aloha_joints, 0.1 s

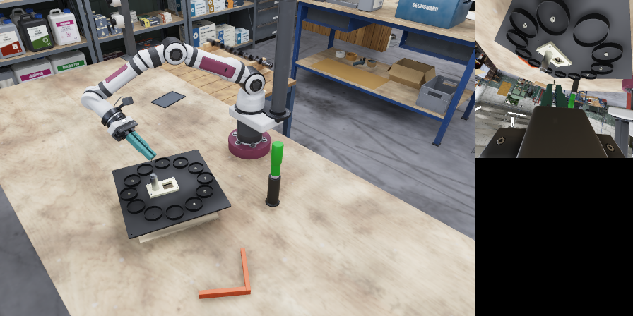R joints 20 56 63 -1 123 -13, 435 14 187, -24 80 -56, -88 -42 -22, 6. Camera 798 796 810, -54 -58 -61, -74 67 1
[0.347, 0.978, 1.102, -0.013, 2.152, -0.226, 0.08]

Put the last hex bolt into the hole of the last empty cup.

[0.284, 1.023, 1.061, 0.168, 2.072, 0.002, 0.06]
